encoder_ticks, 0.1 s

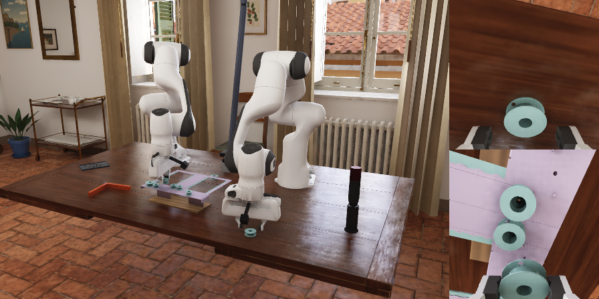R joints 49 23 -14 126 10 33 106, 519 -42 109, 0 0 -100, 98 21 0, 40. L joints -1 31 -1 125 2 23 6, 611 388 34, 0 0 -100, 19 -98 0, 57. Camera 1797 916 669, -85 -45 -27, -46 89 -1
2605,2305,1890,3476,2163,2422,3249,40,2032,2405,2031,3474,2075,2311,2121,57

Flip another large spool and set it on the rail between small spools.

2605,2307,1891,3476,2164,2420,3249,36,2033,2405,2031,3474,2075,2311,2121,57
